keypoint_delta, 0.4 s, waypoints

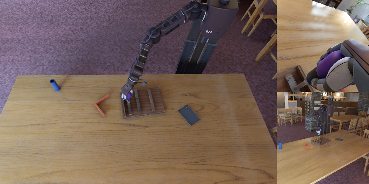R -48 998 570, 7 99 -10, -77 -1 -64, 23, tips 13 21 105, 19 56 105, 5 57 104, -9 36 47, -18 35 42. Base. Camera 1180, 1 85 52, 100 -2 0

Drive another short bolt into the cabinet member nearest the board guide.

R500500500488500490511500509t500516496i499495499m501492497r500500500l501499501 B500500500
